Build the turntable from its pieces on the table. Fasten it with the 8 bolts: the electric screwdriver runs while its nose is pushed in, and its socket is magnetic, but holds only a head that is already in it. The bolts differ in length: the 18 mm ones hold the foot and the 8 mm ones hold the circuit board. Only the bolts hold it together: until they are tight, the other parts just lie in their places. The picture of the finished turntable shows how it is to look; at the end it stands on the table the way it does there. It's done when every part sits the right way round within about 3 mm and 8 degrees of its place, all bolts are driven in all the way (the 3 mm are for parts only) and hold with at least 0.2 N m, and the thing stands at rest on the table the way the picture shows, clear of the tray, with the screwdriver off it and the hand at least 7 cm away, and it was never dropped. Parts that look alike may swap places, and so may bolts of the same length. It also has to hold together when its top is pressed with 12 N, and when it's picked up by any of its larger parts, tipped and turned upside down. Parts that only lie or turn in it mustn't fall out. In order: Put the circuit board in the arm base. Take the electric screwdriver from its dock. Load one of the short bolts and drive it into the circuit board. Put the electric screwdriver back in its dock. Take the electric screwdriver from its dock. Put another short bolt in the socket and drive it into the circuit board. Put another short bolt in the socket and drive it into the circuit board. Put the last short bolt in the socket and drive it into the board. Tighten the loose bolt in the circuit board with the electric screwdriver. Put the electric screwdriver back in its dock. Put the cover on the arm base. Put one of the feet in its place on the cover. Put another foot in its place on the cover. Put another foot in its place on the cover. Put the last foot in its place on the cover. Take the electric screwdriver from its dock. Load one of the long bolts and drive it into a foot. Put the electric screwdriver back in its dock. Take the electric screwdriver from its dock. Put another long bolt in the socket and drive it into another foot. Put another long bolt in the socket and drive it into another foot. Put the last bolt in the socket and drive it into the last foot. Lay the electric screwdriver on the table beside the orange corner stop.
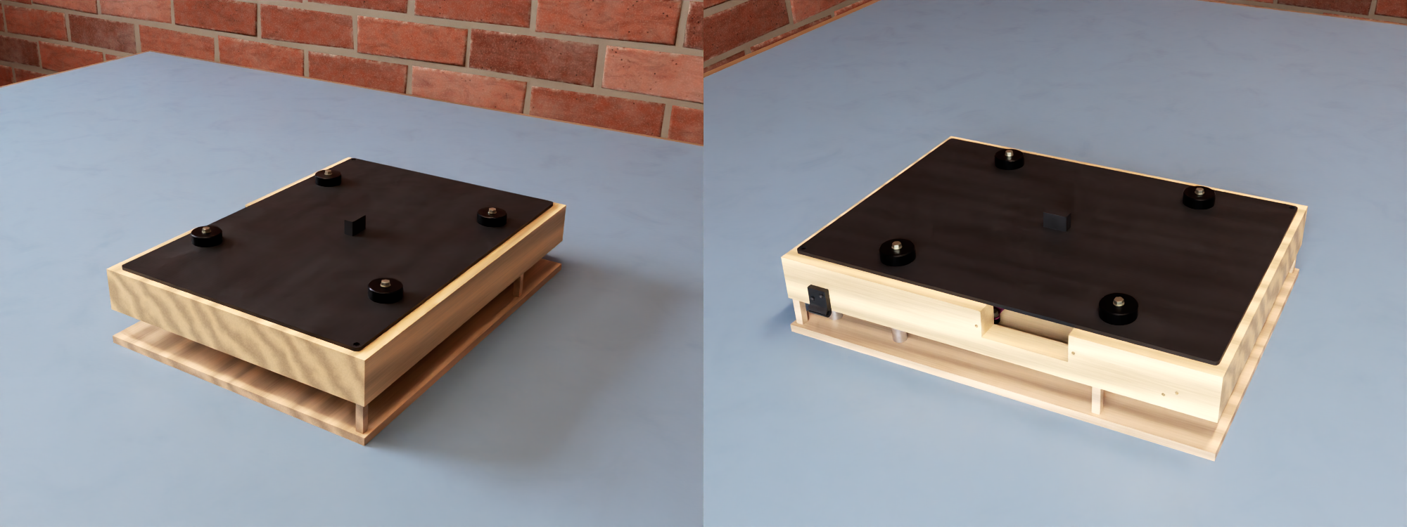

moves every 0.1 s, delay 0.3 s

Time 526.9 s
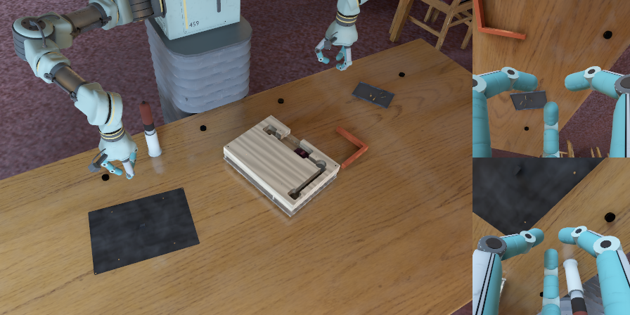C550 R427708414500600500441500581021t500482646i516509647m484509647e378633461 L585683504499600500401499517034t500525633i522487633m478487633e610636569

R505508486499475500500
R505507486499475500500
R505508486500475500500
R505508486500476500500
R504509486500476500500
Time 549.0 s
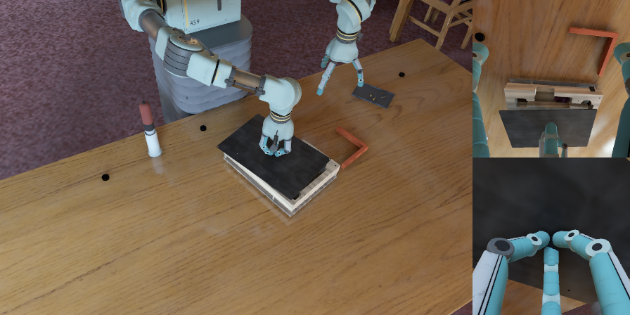C550 R537720444498600502428498569006t500489646i509505646m490506647e469642459 L586690493500600501597500477142t500582646i571459646m429459647e608650557

R501511502500501500500
hold
hold
hold
hold
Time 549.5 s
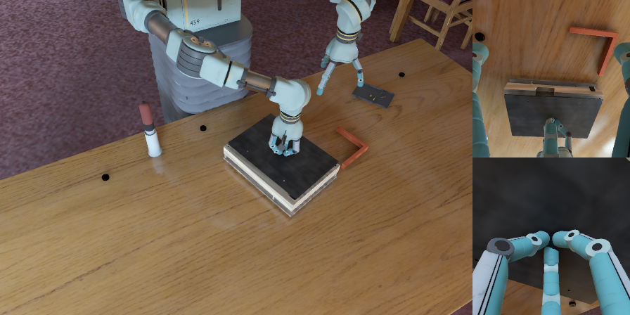C550 R543725447499600502433498574006t500489646i509505646m490506647e477647464 L586690493500600501597500476142t500582646i571459646m429459647e608650557

hold
hold
Ri490497495
hold
Rm512497494
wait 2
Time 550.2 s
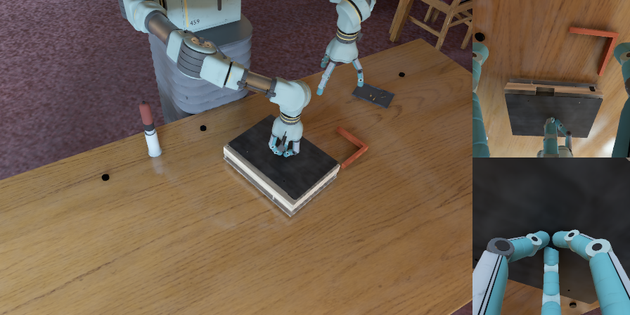C550 R543725447499600502433498574006t500489646i509505646m490506647e477647464 L586690493500600501597500476142t500582646i571459646m429459647e608650557

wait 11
Ri489498495
R498500502
R497503502500501500500
R497505502500502500500
R496506501
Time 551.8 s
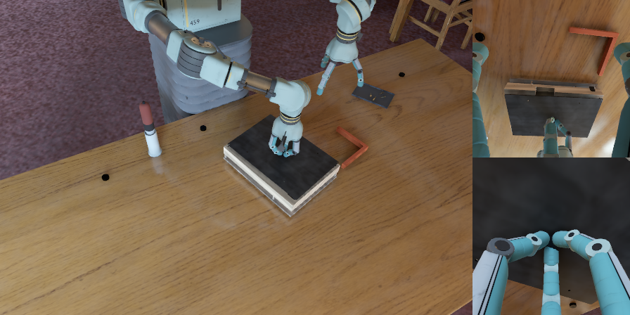C550 R543725447499600502433498574006t500489646i509505646m490506646e477647464 L586690493500600501597500476142t500582646i571459646m429459647e608650557

R497504500
R497503500500501500500
R498501501
R498501502
hold
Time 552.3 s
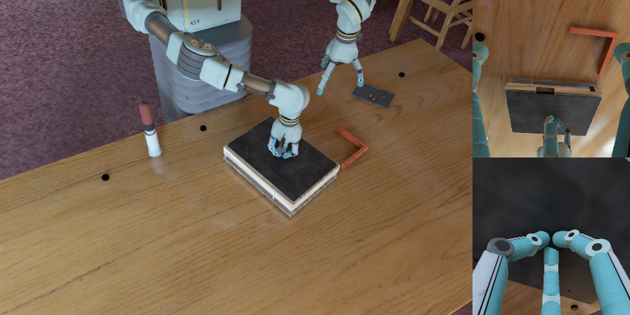C550 R542728447499600502434498575006t500489646i509506646m490506646e477649464 L586690493500600501597500476142t500582646i571459646m429459647e608650557

hold
R498500501
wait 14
Ri491498495m510497495
Rt500501500i496499498m504499498
Rt500499500i501500500m499500500
Rt500498500i501501500m498501500
Rt500496500i502502500m497502500
Rt500495500i503503500m497503500
Rt500494500i505504500m496503500
Rt500495501i505503501m496502501
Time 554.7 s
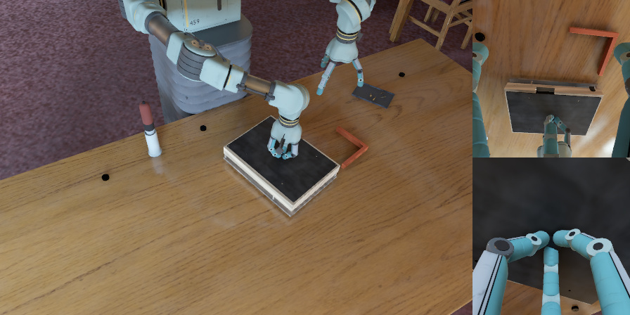C550 R542728447499600502434498575008t500488646i511506646m489506646e477649464 L586690493500600501597500476142t500582646i571459646m429459647e608650557

Rt500496501
hold
Rt500497501
hold
Rt500498501m498501500
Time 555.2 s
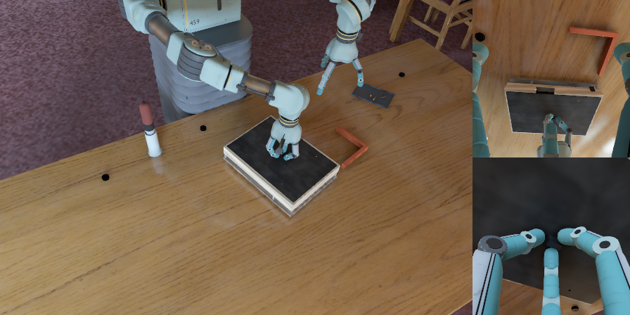C550 R542728447499600502434498575020t500482646i515509647m485509647e477649464 L586690493500600501597500476142t500582646i571459646m429459647e608650557

hold
R498500501
Rm501500500
Rt500498502
hold
hold
Rt500498501i499500500
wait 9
Rt500498500
R498497501t500497500i501500500m499500500
R498487501
R499474501499499500500t500497501
R499461502498499499500t500500501
R499455502498498499500t500501500
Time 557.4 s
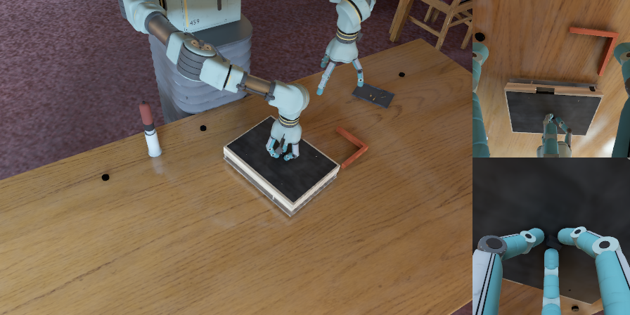C550 R542728447499600502434498575021t500481647i516509647m484509647e477649464 L586690493500600501597500476142t500582646i571459646m429459647e608650557

R498456502
R498461502499499500500t500501499
R498470501499499500500
R498479501
R498488501
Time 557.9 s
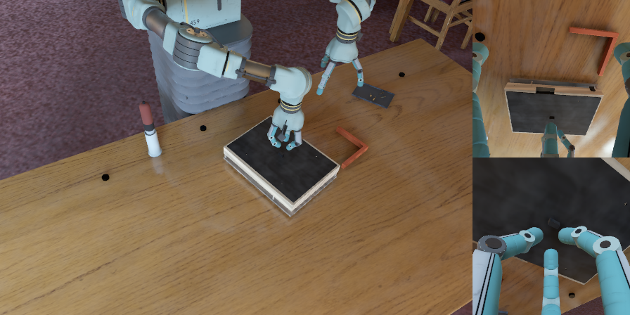C550 R542714447500600500433500574022t500480647i516509647m484509647e475640463 L586690493500600500597500476142t500582646i571459646m429459647e608650557

R498494501
hold
hold
hold
hold
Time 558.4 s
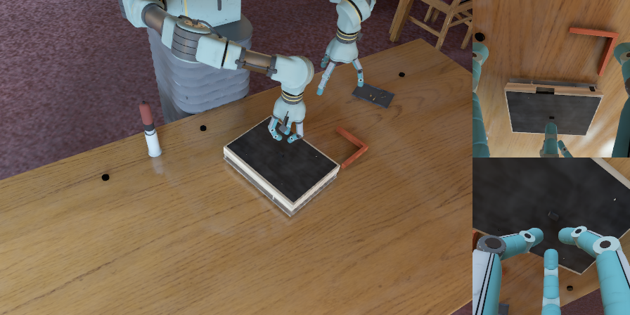C550 R542707447499600499433500574022t500481646i516509647m484509647e474635463 L586690493500600501597500477142t500582646i571459646m429459647e608650557

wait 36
R498504501
R497513502
R497524502
R496533501
R497536501
R497534501
R497529502
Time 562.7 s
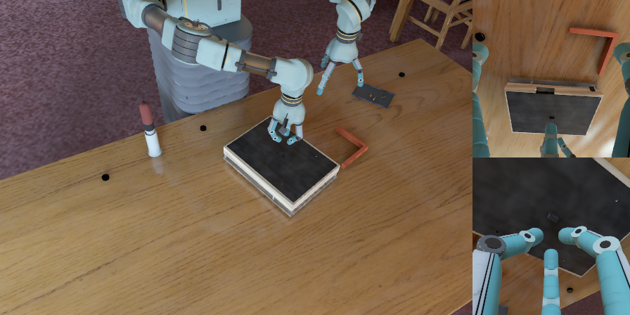C550 R542710448499600499433500574022t500481646i516509647m484509647e474637463 L586690493500600501597500476142t500582646i571459646m429459647e608650557

R497524502
R498518502
R498514501
R499509501
hold
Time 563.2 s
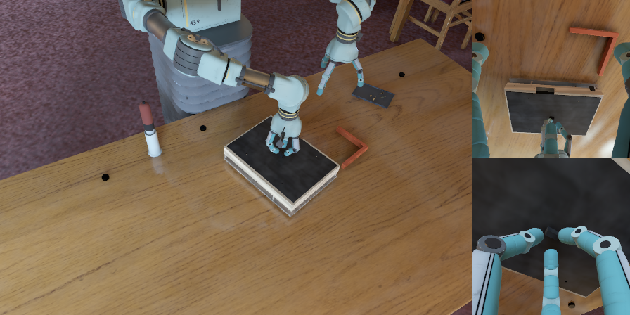C550 R542724448499600499433500574022t500481646i516509647m484509647e475645463 L586690493500600501597500476142t500582646i571459646m429459647e608650557

hold
hold
hold
hold
hold
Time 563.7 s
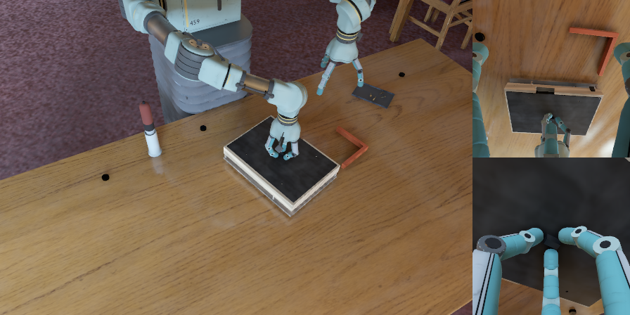C550 R542728448499600499433500574022t500481646i516509647m484509647e475648463 L586690493500600501597500476142t500582646i571459646m429459647e608650557

hold
hold
hold
R498500501
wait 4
Ri501501500m500501500
hold
hold
Rt500504500i497498500m503499500
R499499500i496498500m504498500
R499498500t500505500
Rt500505500i496498500m504498500
Rt500505500i496498500m504498500
Rt500499500i496498500m504498500
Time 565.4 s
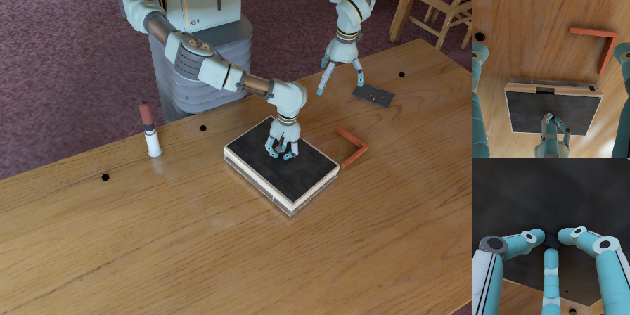C550 R542728448499600499433500574017t500484646i515508647m485509646e475648463 L586690493500600501597500476142t500582646i571459646m429459647e608650557

R498498502t500499500i498499500m504497500
Rt500502499i498499499m501499499
Rt500507498i494497497m505497497
Rt500509497i490495495m508496495
hold
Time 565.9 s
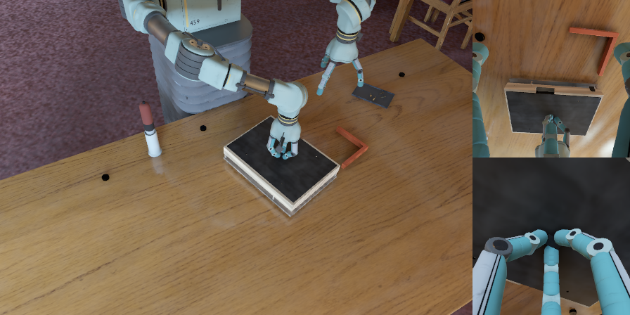C550 R542728448499600499433500574010t500486647i511506647m490506647e476648463 L586690493500600501597500476142t500582646i571459646m429459647e608650557

Ri491496495
hold
hold
Rm508497496
Rt500507496
hold
Rm508498496
hold
Ri491497495
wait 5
R498499502
R498499501
hold
Rm507498497
Ri490497496
R498499502
hold
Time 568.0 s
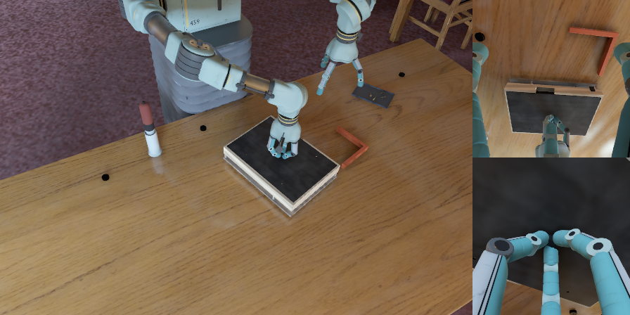C550 R542728447499600499433500574006t500488646i510505646m491505646e476648463 L586690493500600501597500476142t500582646i571459646m429459647e608650557

Rm508499496
Ri491498495
hold
hold
hold
hold
hold
hold
hold
hold
hold
Ri490498496
Rm508499497
hold
hold
hold
hold
hold
hold
hold
hold
hold
hold
hold
hold
R498499502
hold
hold
hold
hold
hold
hold
hold
hold
hold
hold
Ri489498495
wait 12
Rt500506498i490498496
Rt500503499i495499498m504499499
Rt500499500i501500500m499500500
Rt500498500i501501500m499501500
Rt500497500i502502500m497502500
Rt500497500i503503500m497503500
Rt500497500i503503500m497502500
Rt500497500i503503500
Rt500497500
hold
